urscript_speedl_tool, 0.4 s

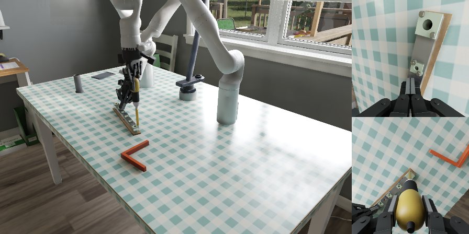R -168 349 1016, 1 100 -1, -29 -1 -96, 36. L -265 524 1199, -38 87 -33, 65 50 57, 0. Camera 1339, 0 44 90, 100 1 0

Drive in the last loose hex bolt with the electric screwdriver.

speedl(in_tool([-0.002, -0.001, 0.014, 0.00, 0.00, 0.00]), a=5) # right
rq_move(176) # right
speedl(in_tool([0.000, 0.000, 0.000, 0.00, 0.00, 0.00]), a=5) # left
rq_move(255) # left
